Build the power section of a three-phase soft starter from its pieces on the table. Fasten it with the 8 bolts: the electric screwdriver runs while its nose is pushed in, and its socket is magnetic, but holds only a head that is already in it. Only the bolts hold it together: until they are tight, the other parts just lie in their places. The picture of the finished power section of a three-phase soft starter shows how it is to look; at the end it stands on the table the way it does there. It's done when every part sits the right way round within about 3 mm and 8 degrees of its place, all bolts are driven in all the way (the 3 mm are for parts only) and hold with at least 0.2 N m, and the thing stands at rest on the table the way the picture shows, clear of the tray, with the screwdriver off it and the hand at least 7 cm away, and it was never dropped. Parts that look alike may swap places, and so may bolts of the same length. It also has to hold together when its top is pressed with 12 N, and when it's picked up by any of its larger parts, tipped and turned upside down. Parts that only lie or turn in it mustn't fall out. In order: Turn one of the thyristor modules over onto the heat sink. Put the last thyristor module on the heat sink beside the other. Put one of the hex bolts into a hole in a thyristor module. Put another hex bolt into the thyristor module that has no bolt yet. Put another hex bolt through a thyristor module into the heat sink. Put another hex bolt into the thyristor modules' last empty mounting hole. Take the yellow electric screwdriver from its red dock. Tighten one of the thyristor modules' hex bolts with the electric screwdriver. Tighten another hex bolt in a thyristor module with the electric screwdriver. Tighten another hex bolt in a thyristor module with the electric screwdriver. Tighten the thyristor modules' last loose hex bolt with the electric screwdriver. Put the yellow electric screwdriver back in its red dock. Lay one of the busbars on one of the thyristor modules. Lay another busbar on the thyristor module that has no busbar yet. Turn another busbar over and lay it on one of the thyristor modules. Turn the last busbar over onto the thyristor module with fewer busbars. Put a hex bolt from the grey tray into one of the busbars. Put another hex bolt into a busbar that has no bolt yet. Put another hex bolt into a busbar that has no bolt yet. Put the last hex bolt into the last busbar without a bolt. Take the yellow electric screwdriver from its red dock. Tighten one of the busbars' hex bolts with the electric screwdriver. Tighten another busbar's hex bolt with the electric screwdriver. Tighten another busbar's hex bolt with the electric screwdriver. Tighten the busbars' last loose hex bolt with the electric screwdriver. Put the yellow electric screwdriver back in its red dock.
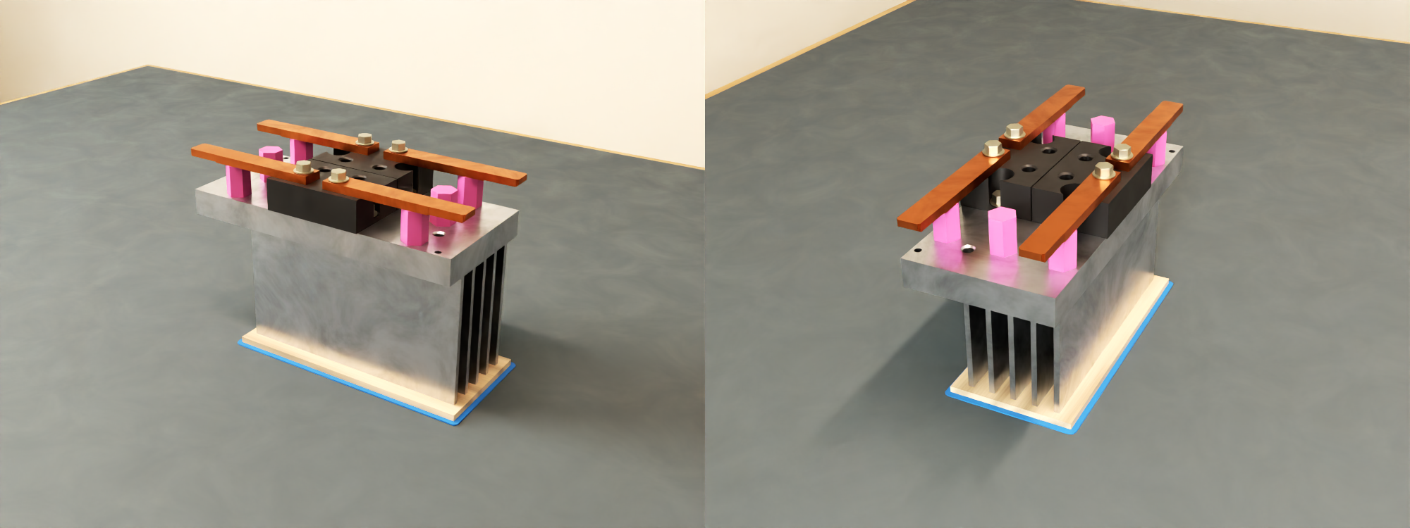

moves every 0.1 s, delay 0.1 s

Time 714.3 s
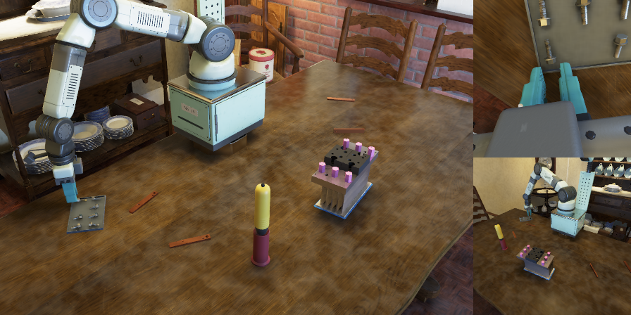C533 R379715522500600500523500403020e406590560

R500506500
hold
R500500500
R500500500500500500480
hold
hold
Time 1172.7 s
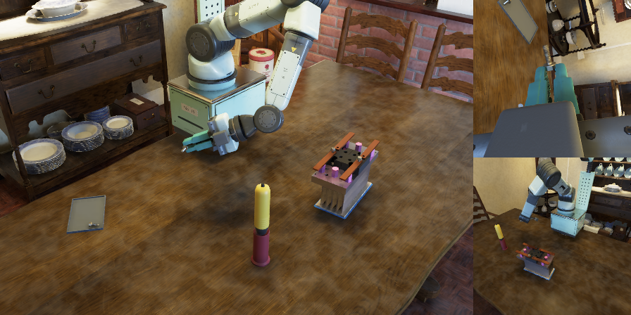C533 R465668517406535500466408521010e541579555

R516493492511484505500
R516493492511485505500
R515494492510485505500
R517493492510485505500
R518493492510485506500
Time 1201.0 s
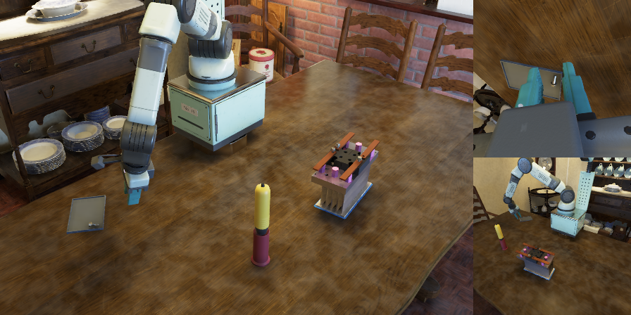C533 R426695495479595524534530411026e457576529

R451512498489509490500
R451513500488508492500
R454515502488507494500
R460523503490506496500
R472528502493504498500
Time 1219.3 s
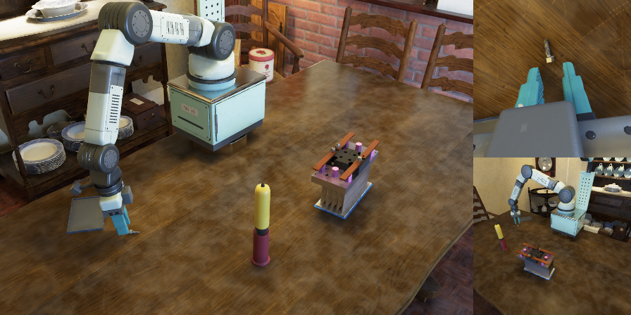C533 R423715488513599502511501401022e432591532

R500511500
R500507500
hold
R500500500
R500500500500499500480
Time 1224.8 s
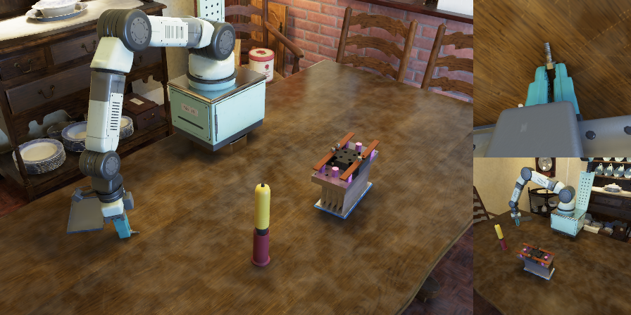C533 R423719489513599502514501401010e431594531

R504476501500500501500
R513468502502499502500
R524464503503498504500
R533466505505497506500
R540471506505497507500
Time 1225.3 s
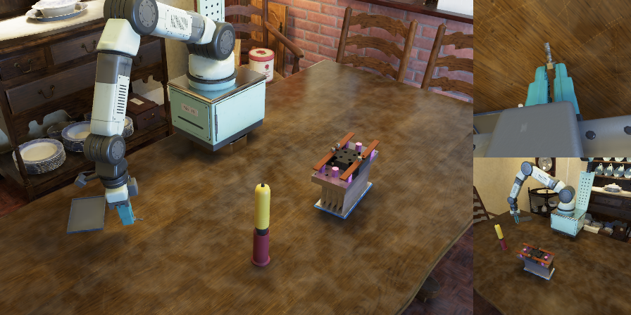C533 R428706489509599504515503401010e438582533

R544475506506496508500
R545477505505496508500
R547477504505496509500
R544478504505496510500
R546478503504495511500
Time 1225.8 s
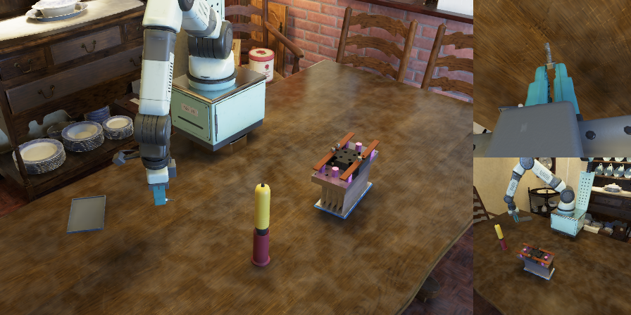C533 R450693492494599513520514403010e463569532

R544480502503495511500
R546481501503495511500
R546482502502495512500
R545482504501495512500
R545482505500494512500
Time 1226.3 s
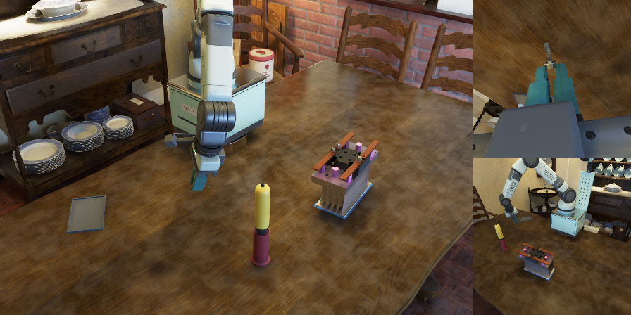C533 R474682493473595517525524406010e489564536

R544483505499494513500
R544485505498494513500
R546485506497494513500
R546485507496494512500e542504519
R546485509496494512500
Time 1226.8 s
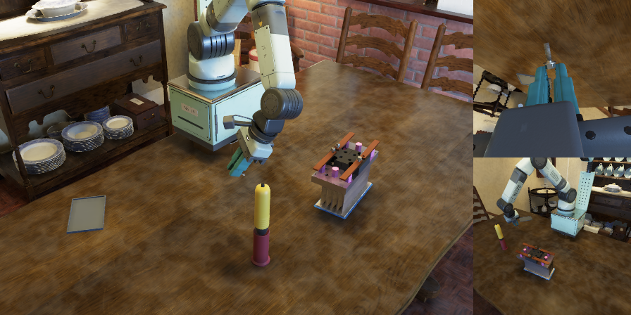C533 R498673496450586510529527408010e511563544

R545486511495493512500
R547486512494493512500
R545486513493493511500
R546487514492493511500
R545488515491492510500
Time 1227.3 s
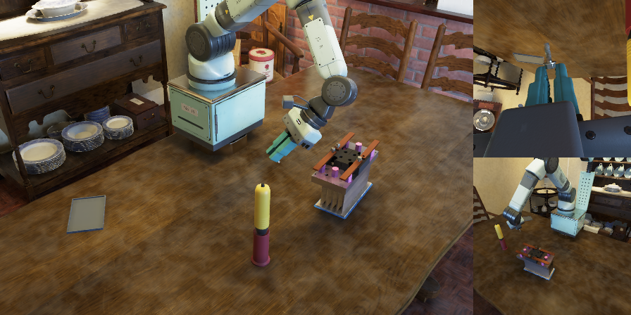C533 R522665502433574495534525409010e530566555

R546489516491492510500
R547489517490492509500
R548490516490493509500
R548492515490492508500
R548495516489492507500
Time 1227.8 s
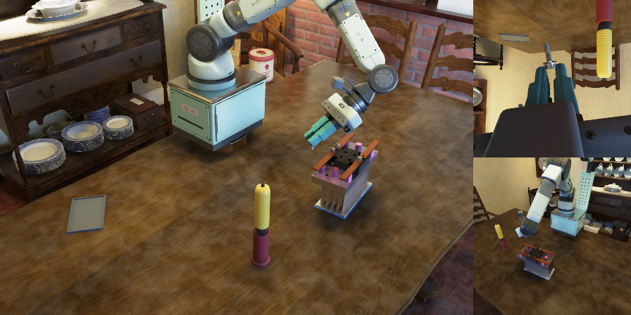C533 R546659510424559473543516411010e545572568

R546497516489492506500
R548499517489492506500
R548502516490492505500
R546505515491493504500
R538511513492494503500
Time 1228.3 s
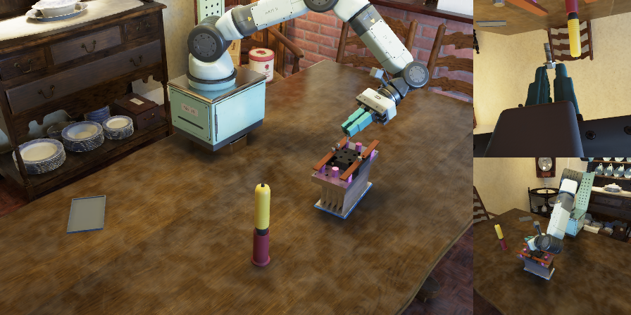C533 R572658519423543452555505416010e559586580

R525522509495496502500
R510527503
R503527500499499500500
R501518499
R500509500
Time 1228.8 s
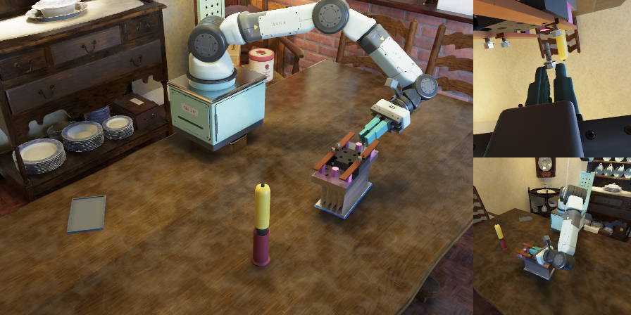C533 R583668523425536445560500420010e565602584

hold
hold
hold
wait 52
R500501499
R501503499500500501500
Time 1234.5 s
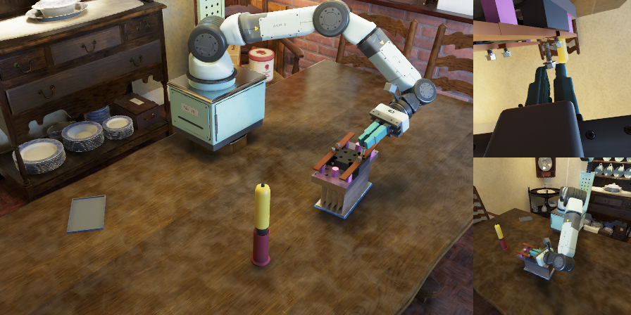C533 R583670523425536444560500420010e566603584

R501505499
R501505500500500501500
R500504500
R500503500
R499503500
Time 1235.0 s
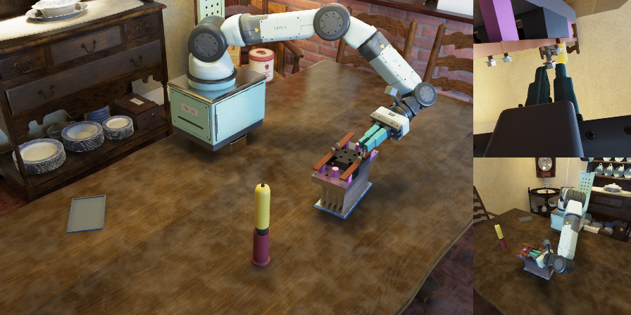C533 R583673522425535444560501420010e566606583

R500503500
R500503500
R500503500
R499503500
R500503500
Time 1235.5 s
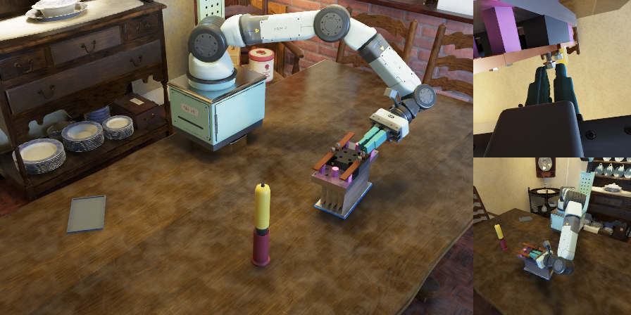C533 R583674522425535444560501420010e566607583

R500504500
R500504500
R500503500
R500504499
R500500500
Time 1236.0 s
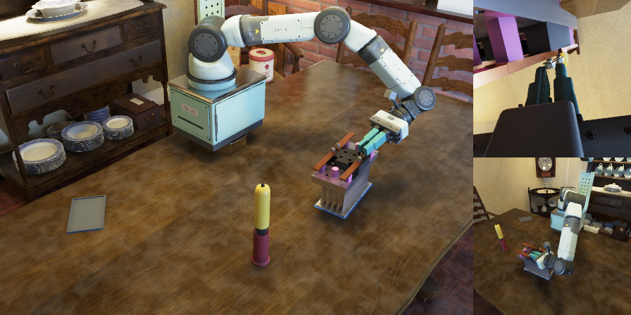C533 R583675522425535444560501420010e567608583

hold
hold
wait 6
R500500500500500500514
R500500500501500500507
hold
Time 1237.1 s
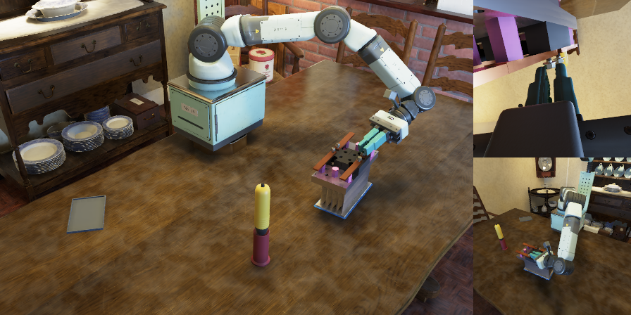C533 R583675522425535444560500420010e567608583

R499500499500500500500
hold
R500500500
hold
hold
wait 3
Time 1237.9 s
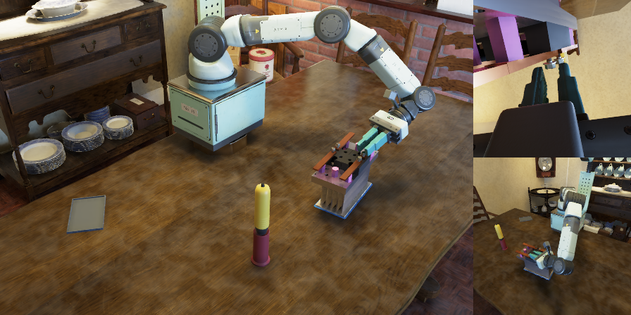C533 R583675522425535444560501420017e566608583

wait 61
R500498500
R502491501
R500483499501501499500
R491479492503504494500
R480480483505508490508
R473485477506510487500
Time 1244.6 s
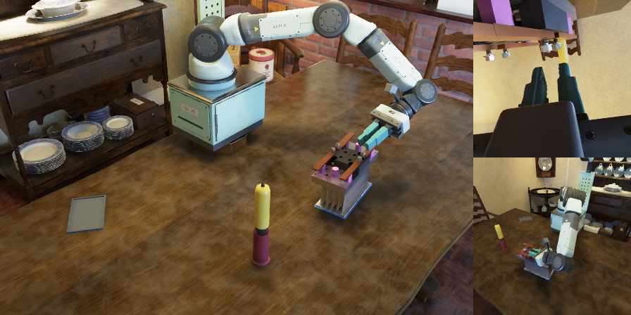C533 R582669521425539447558500419017e565601582

R469490473506511486512
R467492472506511485500
R469493474505511485505
R469491474505511485500
R469491474505511485504
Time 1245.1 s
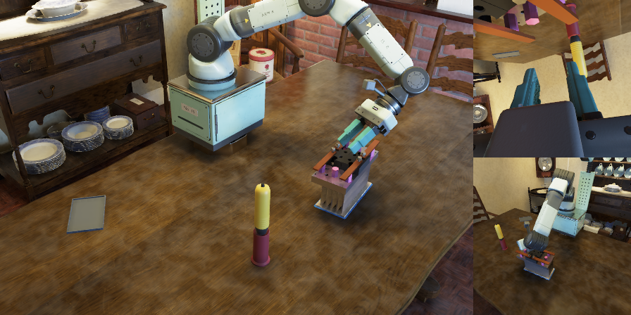C533 R566664508429562466541496409034e553583569

R469491475504511485500
R469492476503511486504
R467491474503511485500
R466492474503511485504
R468492475503511485500
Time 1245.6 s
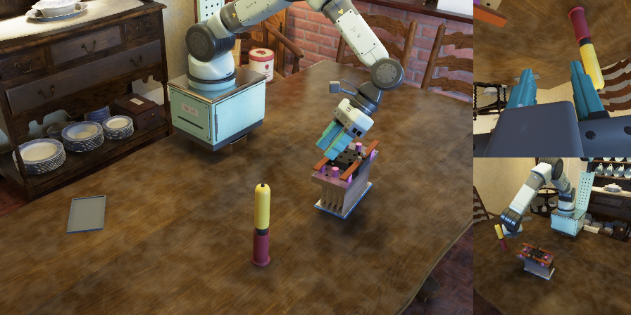C533 R550659494444581484521495402042e536571557

R469492476502512485504
R468492475501512485500
R466492474501512484504
R467492474501511484500
R469490474500511485508
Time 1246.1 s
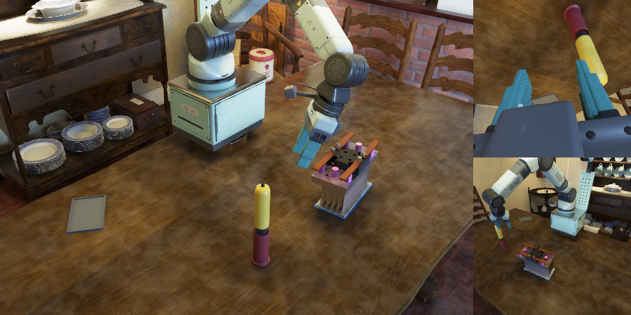C533 R533655481466594497498496400054e518564548

R468489475500512485500
R468490475500512485500
R470497477499511486500
R473504480499510487500
R484513488499506492500
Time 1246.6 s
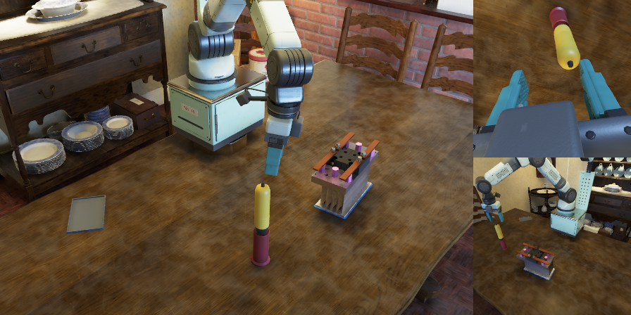C533 R516651468493600501477499403062e501562541

R495518495
R501513499
R500505500500500500500
R500500500
hold
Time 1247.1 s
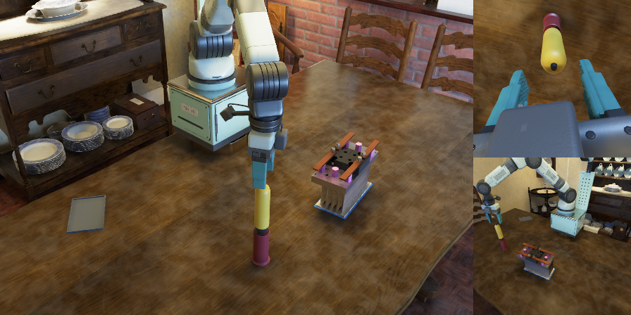C533 R512657465500600500471500404062e497564537

hold
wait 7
R500503500
R500511500
R500521499500500500493
R500528499
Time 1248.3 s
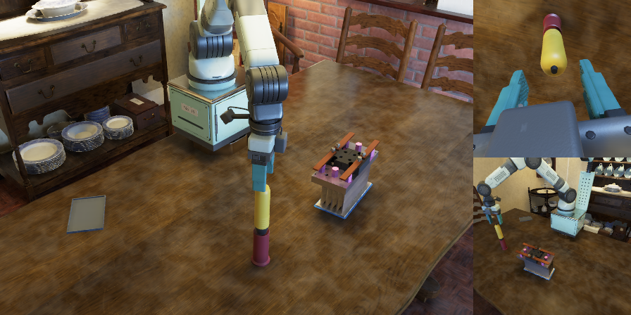C533 R512660465500600500472500404062e497565537

R500533499500500500486
R500535500
R500534500
R500528500
R500519500
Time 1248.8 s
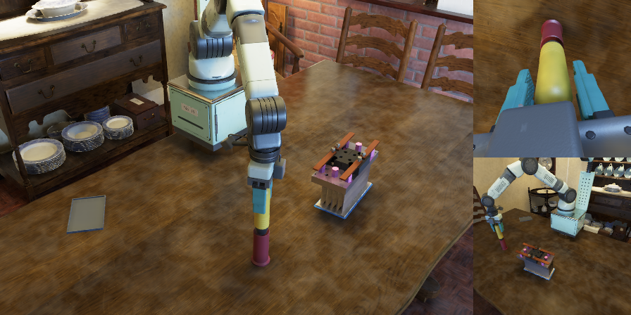C533 R512677465500600500472500404048e498572531

R500509500
hold
R500500500
R500500500500500500460
R500500500500500500460
R500500500500500500460
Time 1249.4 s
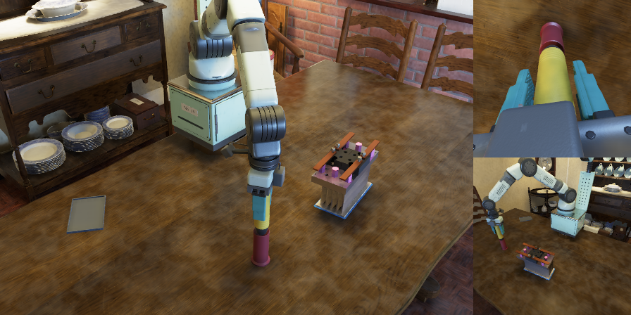C533 R512680465500600500472500404048e499574530

R500500500500500500490
R500500500500500500490
R500500500500500500490
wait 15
R499496500
R499488499
R499475499
R500459498
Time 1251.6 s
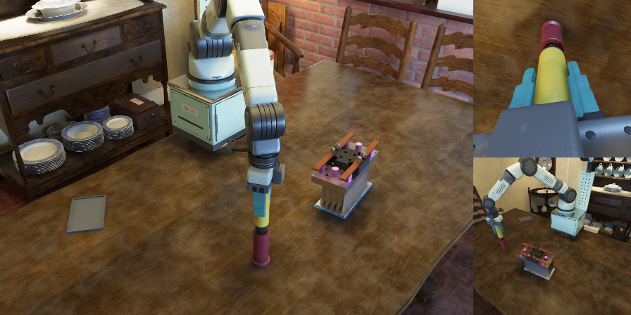C533 R512677464500600500472500404035e498573530

R501449499
R501446499
R505450505
R514458517
R524471529
